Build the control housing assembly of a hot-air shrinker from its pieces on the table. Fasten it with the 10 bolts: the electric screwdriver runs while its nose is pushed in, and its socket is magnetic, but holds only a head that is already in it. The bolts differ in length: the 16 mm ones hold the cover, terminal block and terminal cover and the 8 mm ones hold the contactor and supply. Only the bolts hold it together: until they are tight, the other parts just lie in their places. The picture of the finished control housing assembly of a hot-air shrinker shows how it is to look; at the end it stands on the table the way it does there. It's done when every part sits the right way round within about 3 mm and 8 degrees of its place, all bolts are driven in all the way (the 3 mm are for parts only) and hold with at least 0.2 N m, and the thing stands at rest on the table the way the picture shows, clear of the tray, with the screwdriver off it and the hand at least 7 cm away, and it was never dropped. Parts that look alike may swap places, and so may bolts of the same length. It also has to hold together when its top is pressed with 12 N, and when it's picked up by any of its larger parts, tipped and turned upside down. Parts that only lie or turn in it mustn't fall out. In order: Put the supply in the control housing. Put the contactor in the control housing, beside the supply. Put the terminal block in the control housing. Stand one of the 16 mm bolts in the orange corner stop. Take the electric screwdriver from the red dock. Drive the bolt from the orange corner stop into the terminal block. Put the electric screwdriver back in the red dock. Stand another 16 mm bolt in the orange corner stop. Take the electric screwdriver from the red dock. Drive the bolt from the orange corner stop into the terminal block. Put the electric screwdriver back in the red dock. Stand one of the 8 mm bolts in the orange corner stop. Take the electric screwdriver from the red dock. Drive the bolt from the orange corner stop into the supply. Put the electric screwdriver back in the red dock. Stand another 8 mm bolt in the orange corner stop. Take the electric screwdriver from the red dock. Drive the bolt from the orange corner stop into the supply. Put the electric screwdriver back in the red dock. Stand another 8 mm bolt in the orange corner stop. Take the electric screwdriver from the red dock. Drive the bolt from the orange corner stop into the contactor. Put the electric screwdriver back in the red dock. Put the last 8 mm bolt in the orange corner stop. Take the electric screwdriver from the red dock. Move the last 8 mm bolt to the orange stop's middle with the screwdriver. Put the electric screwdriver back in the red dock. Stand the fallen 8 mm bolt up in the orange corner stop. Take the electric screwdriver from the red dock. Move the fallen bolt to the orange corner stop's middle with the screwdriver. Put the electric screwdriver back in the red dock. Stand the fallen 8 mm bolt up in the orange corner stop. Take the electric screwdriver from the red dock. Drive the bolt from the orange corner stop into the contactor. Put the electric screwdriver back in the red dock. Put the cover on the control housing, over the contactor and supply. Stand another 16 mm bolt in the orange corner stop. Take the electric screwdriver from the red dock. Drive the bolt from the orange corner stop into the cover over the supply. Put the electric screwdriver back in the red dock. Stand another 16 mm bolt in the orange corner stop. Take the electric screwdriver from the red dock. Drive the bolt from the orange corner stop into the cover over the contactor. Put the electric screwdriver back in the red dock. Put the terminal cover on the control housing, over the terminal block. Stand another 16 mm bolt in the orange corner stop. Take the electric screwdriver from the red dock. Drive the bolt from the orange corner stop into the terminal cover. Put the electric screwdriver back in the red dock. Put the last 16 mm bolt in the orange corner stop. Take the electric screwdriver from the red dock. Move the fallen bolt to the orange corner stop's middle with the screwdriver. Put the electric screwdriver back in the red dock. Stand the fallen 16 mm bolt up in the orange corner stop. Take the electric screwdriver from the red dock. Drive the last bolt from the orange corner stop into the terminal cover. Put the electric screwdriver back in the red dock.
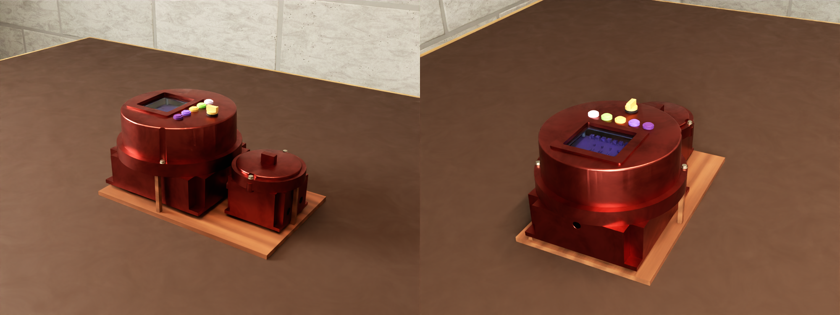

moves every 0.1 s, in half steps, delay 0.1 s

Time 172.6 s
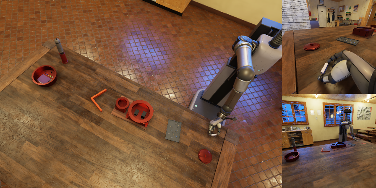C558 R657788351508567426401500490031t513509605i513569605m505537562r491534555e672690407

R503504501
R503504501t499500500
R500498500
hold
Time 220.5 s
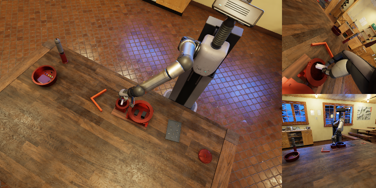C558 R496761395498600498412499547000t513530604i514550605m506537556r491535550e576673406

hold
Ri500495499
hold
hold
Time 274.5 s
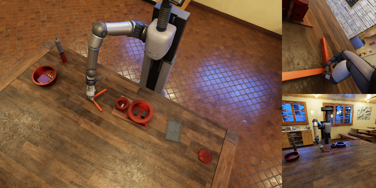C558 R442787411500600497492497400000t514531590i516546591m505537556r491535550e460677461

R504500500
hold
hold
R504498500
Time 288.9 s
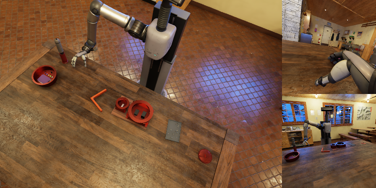C558 R412767469500567426413463466070t513498605i517581606m504582605r490582602e450676512

R469486583474532485500t500519500i500492501m500494500e496516505
R468486586473532486500t500496499i500500499m500499500
R469484587474532485500m500502500
R469484587473532484500m500503500
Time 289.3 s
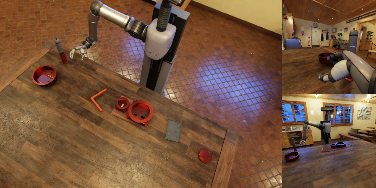C558 R407764484490554417406468490058t513507605i518577606m504578605r490581602e450679514

R468484581473532484500
R465484573473532486500
R458484561474532485500e497512502
R451482549474532485500
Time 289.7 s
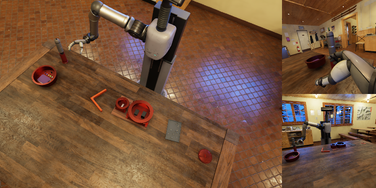C558 R400761499478541412404477514070t513498604i518581605m504581605r490581602e450681517

R441482534474534485500
R438482522474534485500
R439484512475530487500
R445486506478526488500
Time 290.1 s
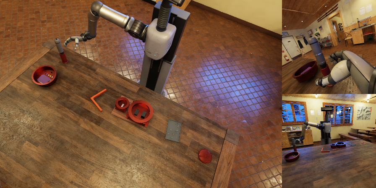C558 R389757505463529412407490536070t513498604i518581605m504581605r490581602e450682517

R455490500484520489500
R468492498489516493500e497500492
R483494496
hold
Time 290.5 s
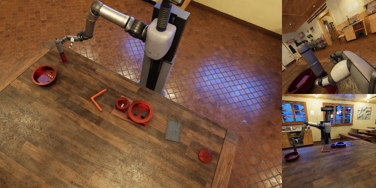C558 R381756506454523414412500547070t513498604i518581605m504581605r490581602e450682517

hold
hold
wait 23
R501498497
R495498489
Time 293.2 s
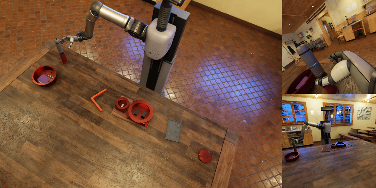C558 R381756506453522414412500548070t513498604i518581605m504581605r490581602e449682516

R490496476
R484496458
R478496445
R476498442
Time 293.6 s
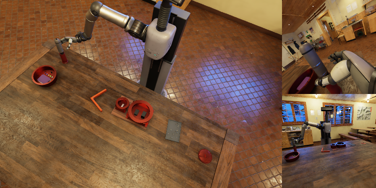C558 R378755501453522414412500548070t513498604i518581605m504581605r490581602e449681516

R478498445
R479496452
R480496456
R482498459
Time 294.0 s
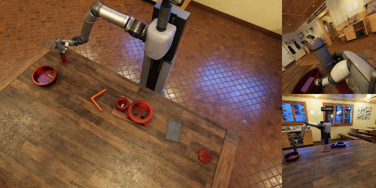C558 R374755491453522414412500548070t513498604i518581605m504581605r490581602e449682515

R485498465
R491498477
hold
R501498497
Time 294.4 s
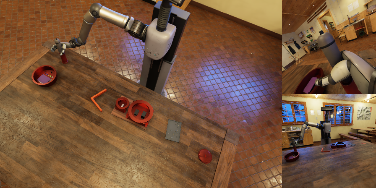C558 R371755486453522415412500548070t513498604i518581605m504581605r490581602e448684515

Rt500505500i500494500m500496500r500496500
Rt500512500i500488500m500488500r500488500
Ri500493500
Rt500506500i500494500m500495500r500495500
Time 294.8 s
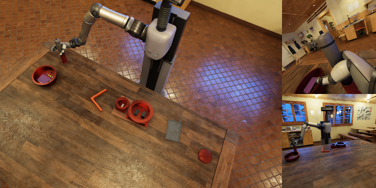C558 R371755486453522414412500548055t513505604i518572605m504573606r490574602e448684515

Rt500501500i500498500r500497500
Rt500507500i500494500m500498500
Rt501515499i500491500m500495499
Rt501519497i500489499m500493499
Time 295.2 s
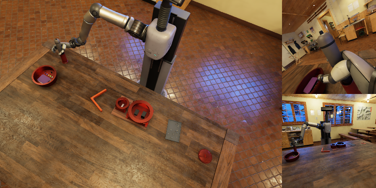C558 R371755486453522414412500548047t513510604i518569605m504570605r490569602e448684515

Rt501518496i500488498m500492498r500495500
Rt501516496i499489498m500491499
Rt499493502i500501501m500498501
Rt499491503m500502501r500495500
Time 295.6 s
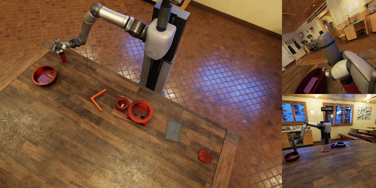C558 R371755486453522414412500548011t514532601i517554603m504560604r490565602e448684515

Ri500503501m500498501
Rt500499501m500499500r500494500
Rt501510498i500494499m500497500
Rt502520494i500489497m500495498
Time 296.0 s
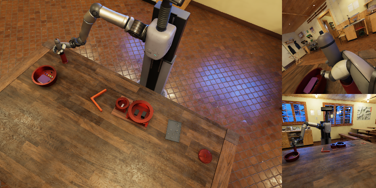C558 R371755486453522414412500548022t513523604i517557605m504559605r490559602e448684515

Rr500496500
Rt502519492i500488497m500493498
Rt501510495i500493498r500495500
Rt500505499m500497500r500495500
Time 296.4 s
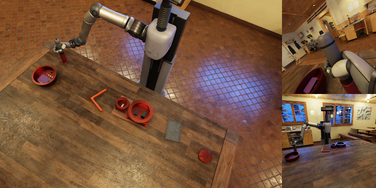C558 R371755486453522414412500548000t514541599i518548603m504553603r490555602e448684515

Rt501506498i499492497m500497500
Rt501509496i499490496
Rt502512493i499489495m500497499
Rt502513492i499488495
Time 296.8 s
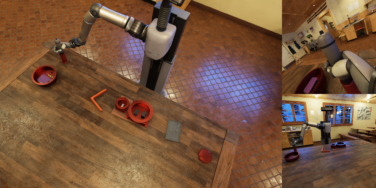C558 R371755486453522414412500548000t514542599i518548603m504549603r490551602e448684515

Rt503515492i499485494m500496499r500497500
Rt503513493
R502498499
Rt504514493i501484493m500497499r500498500
hold
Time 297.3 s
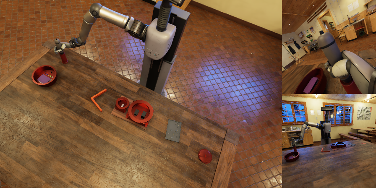C558 R371755486453522414412500548000t513543599i516547604m504547602r490548602e448684515

Rt504515492
Ri503483493
Rm500497499r500499500
Ri502482492
R502496499t503513494i500484493m500498500
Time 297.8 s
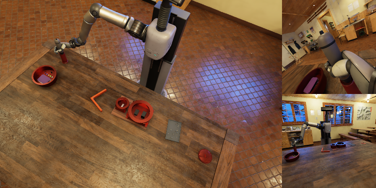C558 R371755486453522414412500548000t513543599i516547604m503546602r490547602e448684515

R502486499t503510496i500487495m500499500
R502470499500500500500t502508497i498490495m501500500
R502446499t502506498i495494497m500501500
R503430501t504506498r500497499e514442465
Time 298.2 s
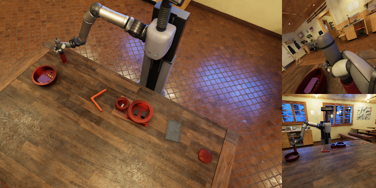C558 R371754486453522414412500548000t512542600i519544603m503545603r490546602e449682514

R503416498t504505499i498493498r500498499e516434454
R502412496t505504499m500501500
R502414496i500493497e524440459
R503422501r500501501e525450456
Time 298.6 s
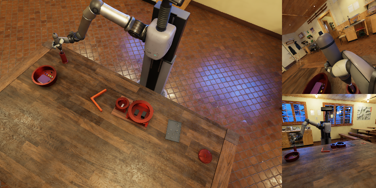C558 R371740486453522414412500548000t512541600i517546604m503547603r490544602e451671508

R503436501t505504499i500493497
R502452499
R502472499m500500501
Rt505505499
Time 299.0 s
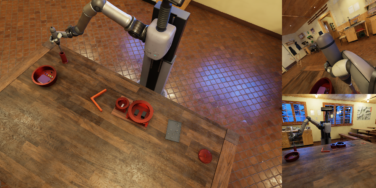C558 R371729486453522414412500548000t512541600i517546604m503547603r490546603e456663502

hold
Rt506505499
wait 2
Rt506505498r499501500
R503496501502500499500
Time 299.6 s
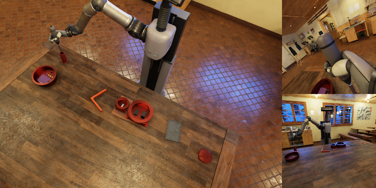C558 R371728486453522414412500548000t513540601i517546604m503548604r489546603e456662502

hold
Rr501497499
hold
hold
Rt506505498r500500499
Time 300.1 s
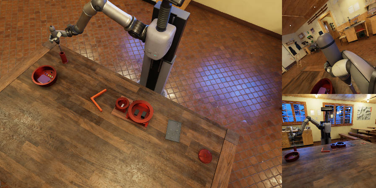C558 R371728486453522414412500548000t513540601i517546604m503548604r490544602e456662501

Rr500501500
hold
Rr500499500
hold
hold
Rt506505498
hold
Ri499492497
hold
Rr500501500
hold
Rt506505499i500492497r500499500
Rr500499500
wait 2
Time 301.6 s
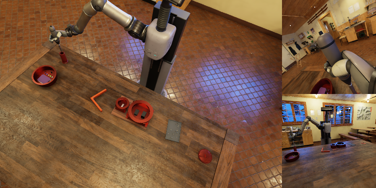C558 R371728486453522414412500548000t514540601i517547604m503548604r490544602e456662501

Rt506506498r500501500
hold
hold
Rr500499500
hold
hold
hold
Rr500501500
hold
hold
Rr500499500
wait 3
Rr500501500
hold
hold
Rr500499500
hold
hold
Rr500501500
hold
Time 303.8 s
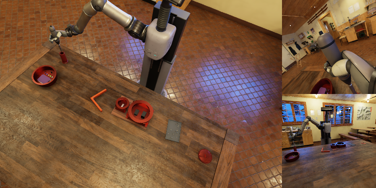C558 R371728486453522414412500548000t514540601i517547604m503548604r490544602e456662501

hold
Rr500499500
hold
hold
hold
Rr500501500
hold
hold
Rr500499499
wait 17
R505494497
R514490489503496501500
R525486480503490501500
R542478465504482502500e511482477
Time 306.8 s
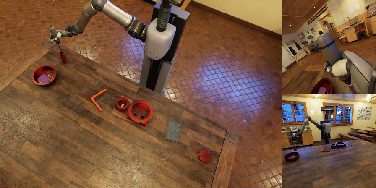C558 R371727485454523414412500547000t514540601i517547604m503548604r490544601e456661501

R556472454505474504500e516478457
R572472439506468506500
R584476427506464506500
R590482418506460506500
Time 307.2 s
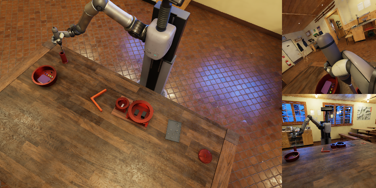C558 R380724477465524409406497535000t514540601i517547604m503548604r490544601e459657495

R592488417506458506500
R593494419506458506500e518484472
R592500421506458506500
R592504421506460506500
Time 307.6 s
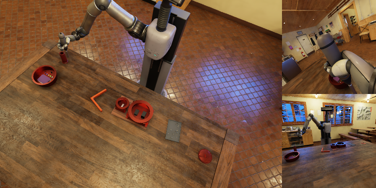C558 R396722463487526404401493511000t514540601i517547604m503548604r490544601e463653491

R591506420506460506500
R590508418506458506500
R592510417507458507500
R592512417507458507500
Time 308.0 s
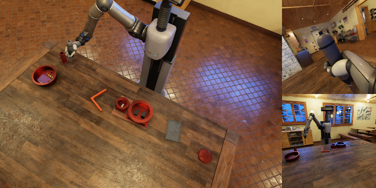C558 R412723448510529405401489487000t514540601i517547604m503548604r490544601e466651486

R592514417507460507500
R590514418506460506500
R593516419508460505500
R591520420506460506500
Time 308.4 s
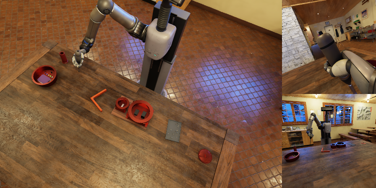C558 R429727433532533411408486462000t514540601i517547604m503548604r490544601e468651480

R591524420506460506500t506506497
R588530422507462507500e504518460
R586538426507462507500
R586544426506464506500
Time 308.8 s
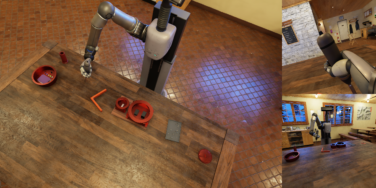C558 R445731418551537423421485441000t514540601i517547604m503548604r490544601e469653472

R581548429506466506500
R566550440505474504500
R549548458503480505500
R527544479
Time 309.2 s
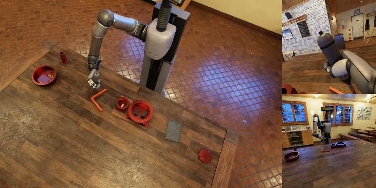C558 R459740405565541436436485425000t514540601i517547604m503548604r490544601e469660463

R512536493
R503522501
hold
hold
